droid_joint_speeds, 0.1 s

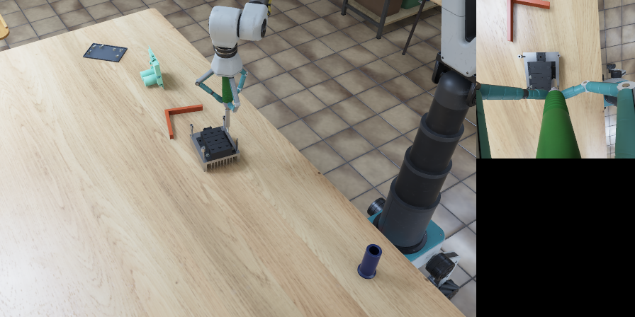R joints 64 66 -79 109 76 -84 -95, 503 -382 183, -4 -2 -100, -74 67 2, 20, tips 0 -18 165, 14 7 165, -14 7 165. Torso joints 488. Base. Camera 1102 575 1141, -38 -58 -72, -84 54 1

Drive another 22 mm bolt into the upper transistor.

[-0.12, -0.06, -0.04, -0.07, -0.11, 0.12, 0.02, 0.97, 0.000, 0.000, 0.000, 0.000, 0.000, 0.000, 0.000, 0.000, 0.000, 0.000, 0.000, 0.000, 0.00]
